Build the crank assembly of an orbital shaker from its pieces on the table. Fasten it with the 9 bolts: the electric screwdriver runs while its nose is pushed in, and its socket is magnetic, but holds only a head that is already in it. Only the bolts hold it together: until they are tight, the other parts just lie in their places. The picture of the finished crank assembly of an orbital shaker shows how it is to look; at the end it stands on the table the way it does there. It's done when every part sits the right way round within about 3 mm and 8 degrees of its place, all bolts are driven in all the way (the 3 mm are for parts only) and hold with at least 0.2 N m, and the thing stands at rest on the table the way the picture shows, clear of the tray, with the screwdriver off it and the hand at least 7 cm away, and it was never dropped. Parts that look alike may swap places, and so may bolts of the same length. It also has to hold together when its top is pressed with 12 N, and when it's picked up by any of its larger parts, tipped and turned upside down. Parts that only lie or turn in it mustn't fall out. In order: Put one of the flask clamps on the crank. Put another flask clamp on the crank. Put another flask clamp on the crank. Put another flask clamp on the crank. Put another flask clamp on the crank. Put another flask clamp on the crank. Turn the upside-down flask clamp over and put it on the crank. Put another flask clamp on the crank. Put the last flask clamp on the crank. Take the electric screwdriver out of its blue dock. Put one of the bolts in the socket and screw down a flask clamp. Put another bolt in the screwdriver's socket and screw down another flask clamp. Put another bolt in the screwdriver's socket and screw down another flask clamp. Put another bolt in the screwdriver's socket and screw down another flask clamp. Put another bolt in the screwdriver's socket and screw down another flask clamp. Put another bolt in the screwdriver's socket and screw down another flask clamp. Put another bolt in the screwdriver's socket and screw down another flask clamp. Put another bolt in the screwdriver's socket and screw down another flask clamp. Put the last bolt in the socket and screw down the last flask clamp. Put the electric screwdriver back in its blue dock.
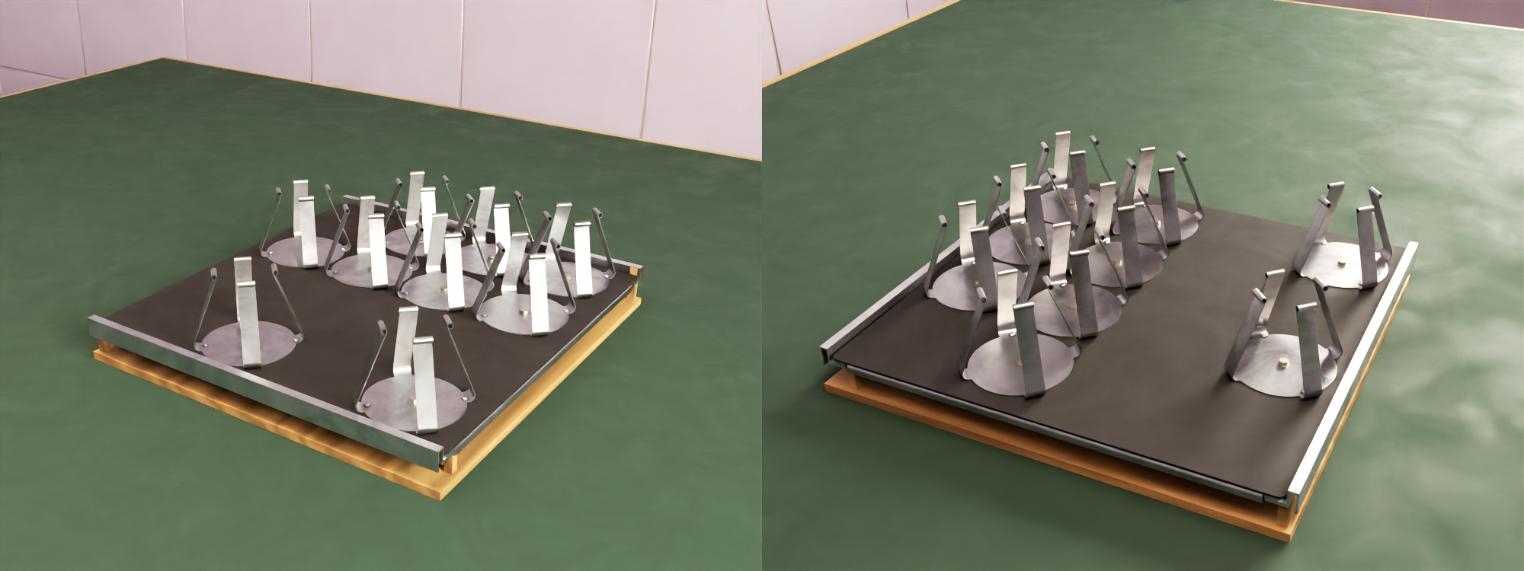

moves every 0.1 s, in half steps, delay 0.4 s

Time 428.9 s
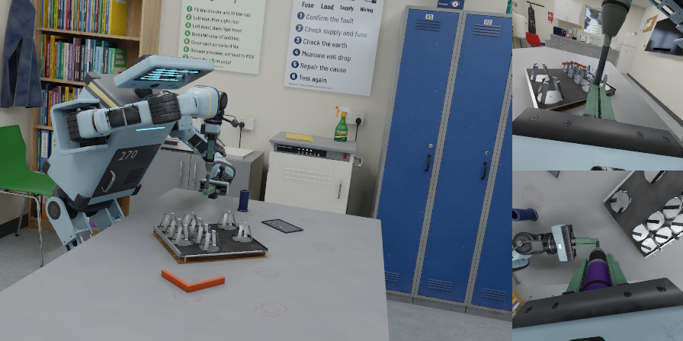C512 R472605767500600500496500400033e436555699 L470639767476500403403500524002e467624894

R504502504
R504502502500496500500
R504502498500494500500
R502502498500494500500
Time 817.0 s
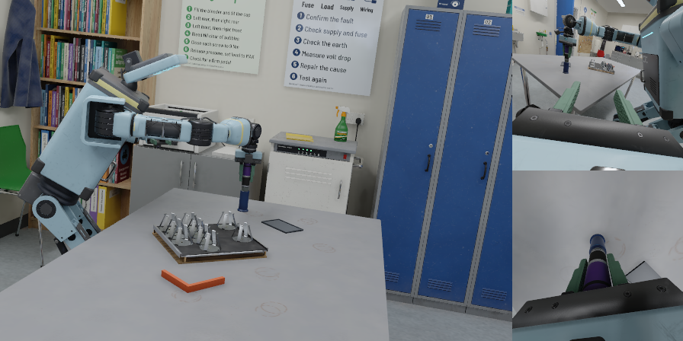C512 R508637829501600500600499508041e460581768 L402622928541500409409500459062e310609948

R502478498
R500464500
R498452502
R496438502
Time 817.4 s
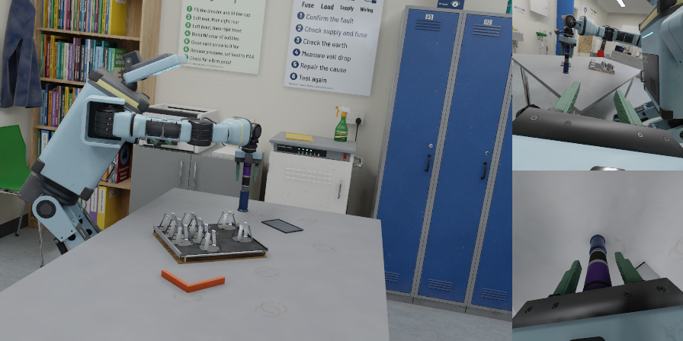C512 R508637829501600501600499508062e460582768 L402622928541500409409500459062e310609948

R496430502
R498428500
R500432498
R500444498
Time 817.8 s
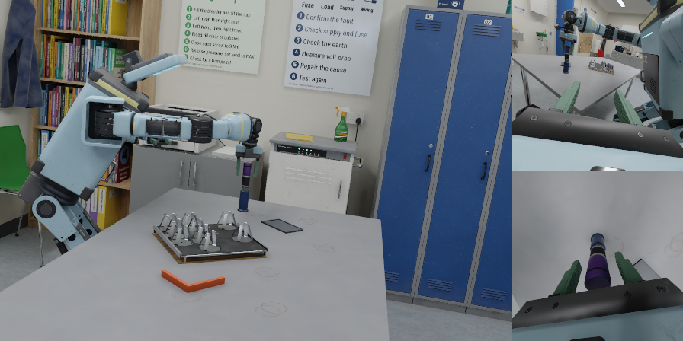C512 R508630829501600501600499508062e460578768 L402622928541500409409500459062e310609948

R500458498
R500472500
R500484500
R500494500
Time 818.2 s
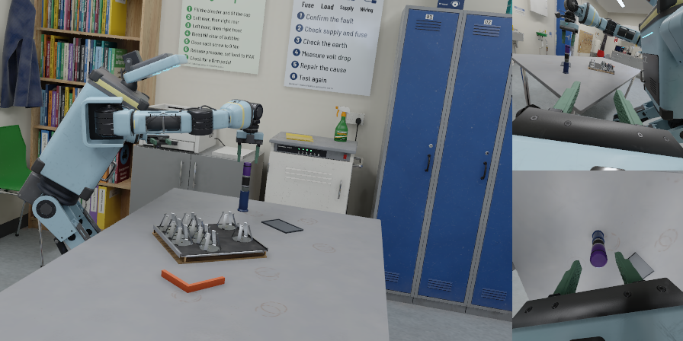C512 R508615828501600501600499508062e459570768 L402622928541500409409500459062e310609948

hold
hold
hold
hold
